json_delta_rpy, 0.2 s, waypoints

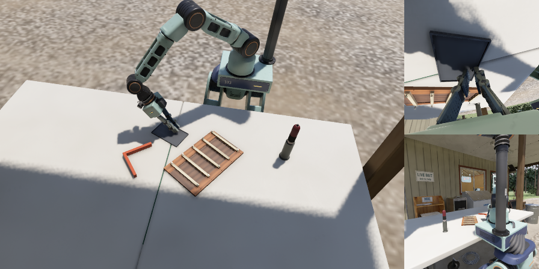R 381 -266 27, -1 58 -81, -100 -1 0, 15. Base. Camera 1290 -49 1035, -66 -6 -75, -15 99 5

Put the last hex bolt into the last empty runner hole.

{"arm": {"position": {"x": -0.8, "y": -0.2, "z": -1.6}, "rotation": {"roll": 0.0, "pitch": 0.1, "yaw": 0.0}, "grip": 0.12}, "base": {"forward": 0.0, "left": -0.1, "turn_left": 0.0}}
